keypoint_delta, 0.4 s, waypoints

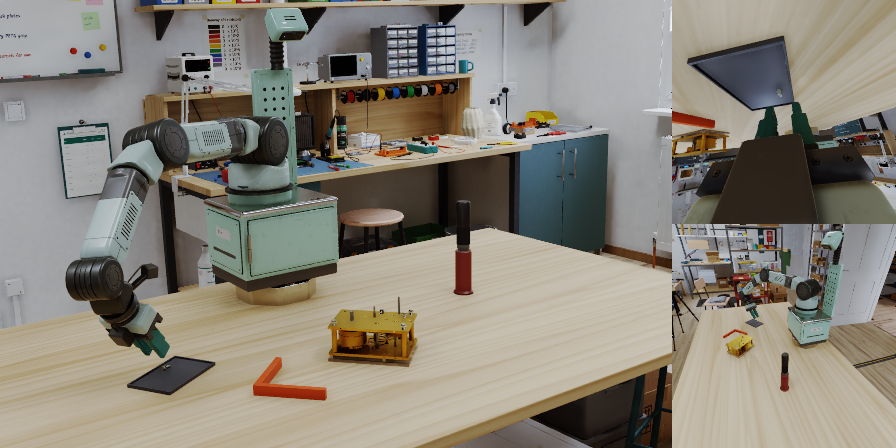R -362 569 1474, 27 78 56, -90 0 44, 24. Camera 624, -1 23 97, 100 4 0

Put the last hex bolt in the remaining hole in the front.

R504508503494500503505500498
